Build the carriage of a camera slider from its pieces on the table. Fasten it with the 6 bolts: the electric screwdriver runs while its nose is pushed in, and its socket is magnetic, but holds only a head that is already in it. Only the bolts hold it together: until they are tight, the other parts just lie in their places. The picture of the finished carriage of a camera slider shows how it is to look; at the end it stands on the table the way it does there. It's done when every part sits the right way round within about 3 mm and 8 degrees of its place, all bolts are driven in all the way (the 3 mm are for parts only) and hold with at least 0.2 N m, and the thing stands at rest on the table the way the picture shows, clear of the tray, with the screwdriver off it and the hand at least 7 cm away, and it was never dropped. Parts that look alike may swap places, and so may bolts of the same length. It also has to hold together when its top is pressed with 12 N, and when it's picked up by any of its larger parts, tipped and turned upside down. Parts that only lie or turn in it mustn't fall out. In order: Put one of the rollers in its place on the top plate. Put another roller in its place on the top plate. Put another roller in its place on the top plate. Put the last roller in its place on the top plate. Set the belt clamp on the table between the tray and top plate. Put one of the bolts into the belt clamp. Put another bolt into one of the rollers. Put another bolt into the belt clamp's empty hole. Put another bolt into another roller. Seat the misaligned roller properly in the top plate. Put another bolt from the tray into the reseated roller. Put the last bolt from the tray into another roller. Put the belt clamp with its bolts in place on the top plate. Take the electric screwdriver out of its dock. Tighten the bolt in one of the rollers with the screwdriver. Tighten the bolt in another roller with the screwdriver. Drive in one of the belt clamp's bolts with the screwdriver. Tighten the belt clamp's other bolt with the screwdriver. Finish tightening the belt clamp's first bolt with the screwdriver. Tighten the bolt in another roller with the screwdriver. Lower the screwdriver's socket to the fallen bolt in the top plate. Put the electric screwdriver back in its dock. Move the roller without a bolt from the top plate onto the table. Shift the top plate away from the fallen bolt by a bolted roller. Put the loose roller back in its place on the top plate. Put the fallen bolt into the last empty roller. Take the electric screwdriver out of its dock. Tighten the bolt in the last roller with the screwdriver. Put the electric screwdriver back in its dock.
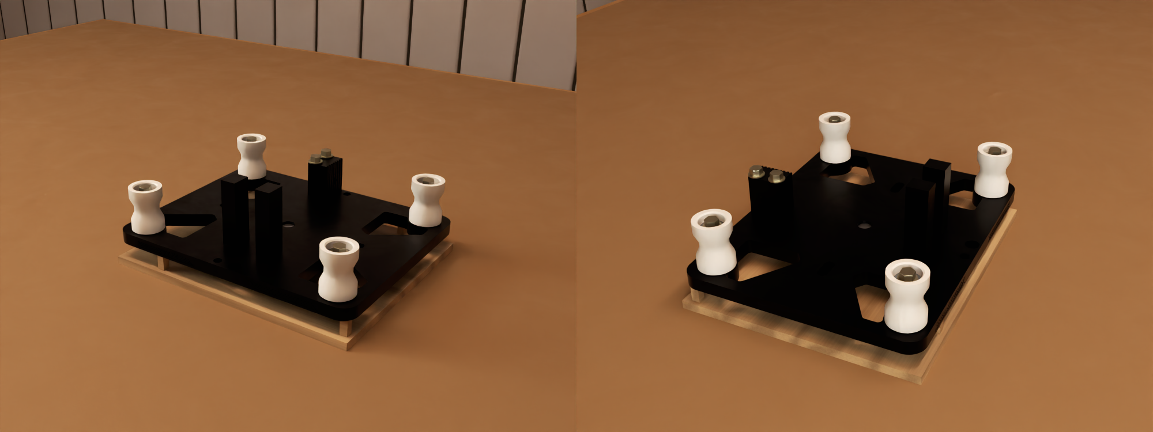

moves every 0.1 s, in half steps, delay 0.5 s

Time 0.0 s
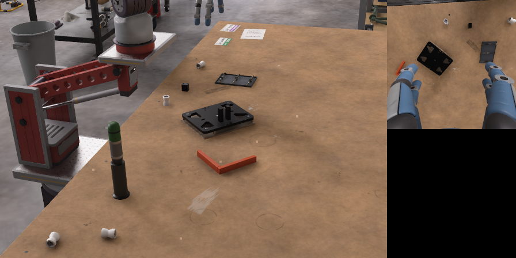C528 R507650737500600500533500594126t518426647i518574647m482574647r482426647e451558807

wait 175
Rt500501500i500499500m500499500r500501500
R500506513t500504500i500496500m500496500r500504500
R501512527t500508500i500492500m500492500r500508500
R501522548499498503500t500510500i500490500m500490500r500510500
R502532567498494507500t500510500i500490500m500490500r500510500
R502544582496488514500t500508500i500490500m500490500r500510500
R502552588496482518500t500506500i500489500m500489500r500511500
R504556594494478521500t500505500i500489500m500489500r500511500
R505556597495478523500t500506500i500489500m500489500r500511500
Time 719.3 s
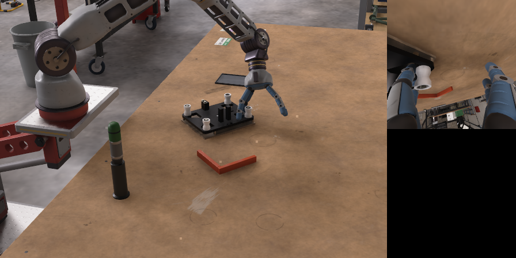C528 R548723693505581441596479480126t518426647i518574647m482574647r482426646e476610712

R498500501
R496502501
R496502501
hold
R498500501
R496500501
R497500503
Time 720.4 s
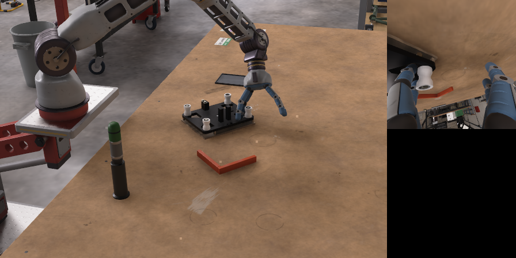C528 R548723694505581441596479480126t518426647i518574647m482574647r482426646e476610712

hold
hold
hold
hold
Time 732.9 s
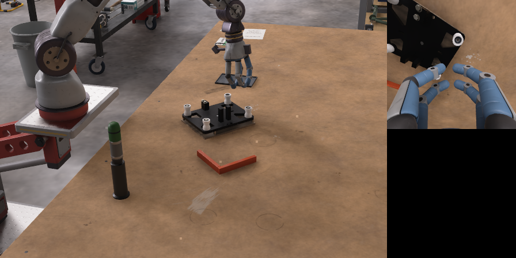C528 R532705719512599489543505590029t519476647i518521646m482521646r482478646e455582707

R485534518504484505500
R491532510503494503500
R497518503
R499504498500500500500
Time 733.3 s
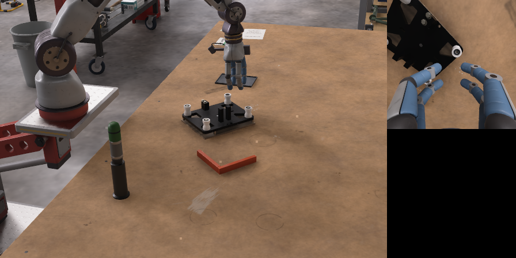C528 R528707724504600496518503598036t519474647i518526647m482526647r482474647e456584708

hold
hold
hold
hold
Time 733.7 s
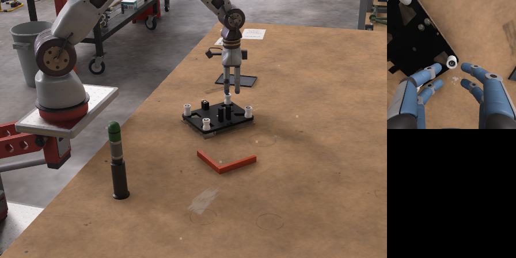C528 R525713728500600500508500600036t519474647i518526647m482526647r482474647e458586709

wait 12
R501504502
R501514502
R501524502
R501530502
R501530502
R503526501
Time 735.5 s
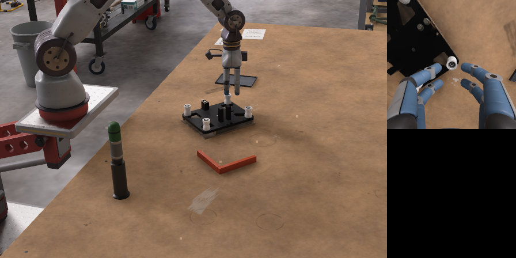C528 R525714728501600500508500600036t519474647i518526647m482526647r482474647e459586709

R502518499
R502510499
hold
hold
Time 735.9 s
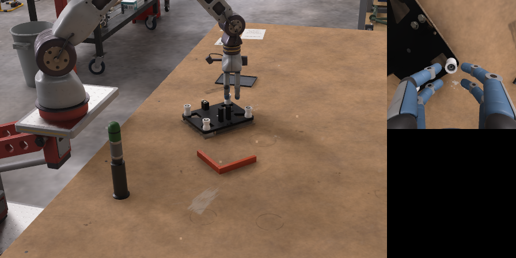C528 R526719728500600500508500600036t519474647i518526647m482526647r482474647e461589710

Rt500503500i500497500m500497500r500503500
Rt500506500i500493500m500494500r500506500
Rt500509500i500490500m500491500r500509500
Rt500511500i500488500m500489500r500511500
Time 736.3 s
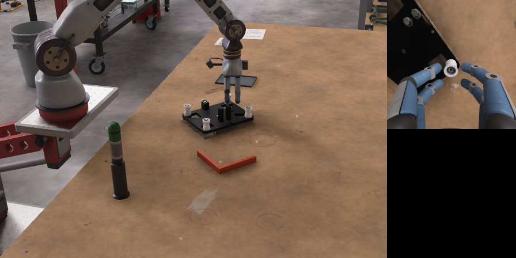C528 R526722728500600500508500600036t519474647i518526647m482526647r482474647e462591710

Rt500503499i500496499m500496499r500504499
Rt500506498i500491497m500491497r500509497
Rt500509496i500486494m500488495r500512495
Rt500510496i500485494m500488495r500512495
Rt500511496i500485494m500491496r500509496
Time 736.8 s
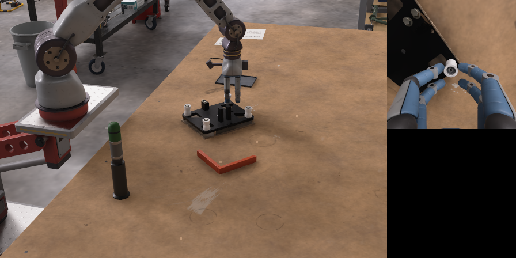C528 R526722728501600500508500600019t519482647i518518647m482519647r482482647e462591710

Rm500495498r500505498
Rm500496499r500504499
hold
hold
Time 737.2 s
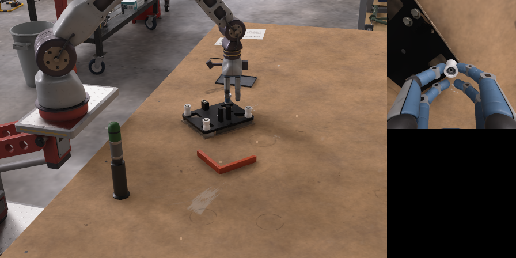C528 R526722728501600500508500600016t519484646i518516646m482507643r482493643e462591710

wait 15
R500498500
R495486504
R489472510
R468470532
R448480553
R437498563
R439518558
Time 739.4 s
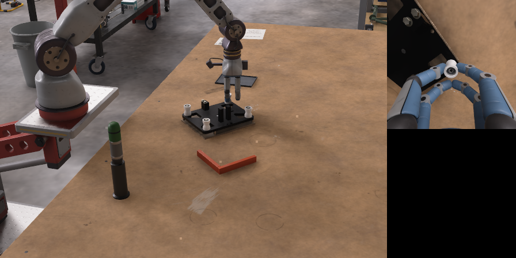C528 R526721728500600500508500600015t519485646i518515646m482507643r482494643e462590710

R455536541
R474546523
R489544510
R493534504
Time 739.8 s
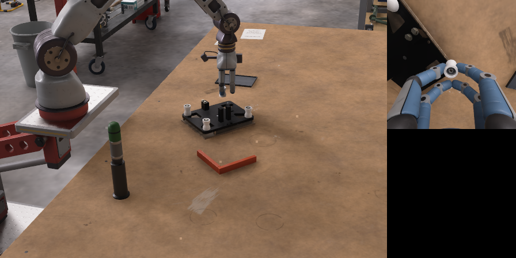C528 R518716736501600500508500600015t519485646i518515646m482507643r482494643e455585715

R498520501i500486495
R500508500
hold
hold
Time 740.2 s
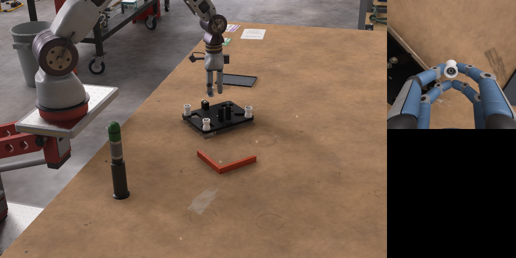C528 R510724743501600499508501600014t519485646i518515646m482507643r482494643e456588720

hold
hold
hold
hold
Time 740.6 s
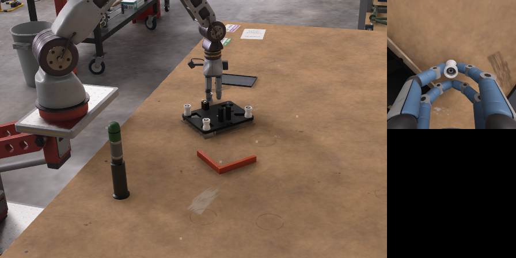C528 R510727743501600500508500600014t519485646i518515646m482507643r482494643e457589720

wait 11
R500502500
R500508500
R500510500
R499508498
R499504498
hold
hold
hold
hold
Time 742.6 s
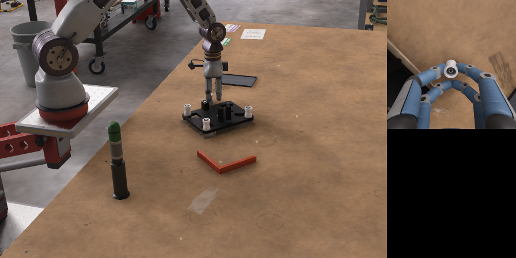C528 R510729743501600500508500600014t519485646i518515646m482507643r482494643e458590721

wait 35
Rt500509497i500487496
Rt500504498i500494498m500498499r500502499
Rt500499500i500499500m500501500r500499500
Ri500501500
Rt500499500m500501500r500499500
Ri500501500m500501500r500499500
Rt500498500i500502500m500502500r500498500
Rt500494500i500506500m500508501r500492501
Rt500491501i500509500m500514503r500485503
Rt500493500m500514503r500485503
Rt500496500m500511502r500489502
Rm500507501r500494501
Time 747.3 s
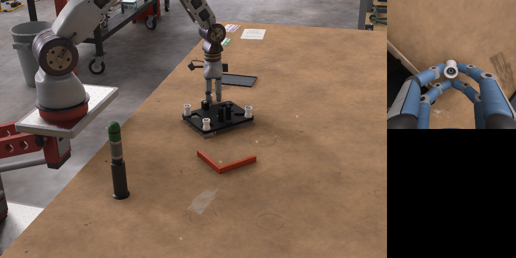C528 R510729743500600500508500600019t519482646i518518647m482508643r482492643e458590721

Rr500496501
R500488500
R499470498
R499446496500498500500
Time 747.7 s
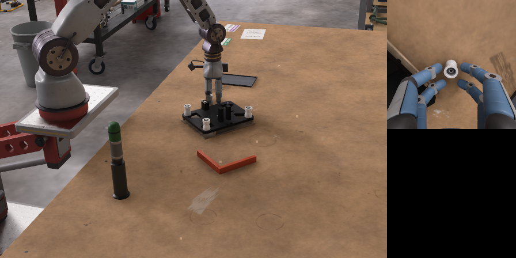C528 R510729743501600500508500600035t519474646i518526647m482522646r482477646e458590721

R500428494500494500500
R497424472500486500500
R495432441500478500500
R494450413500472500500
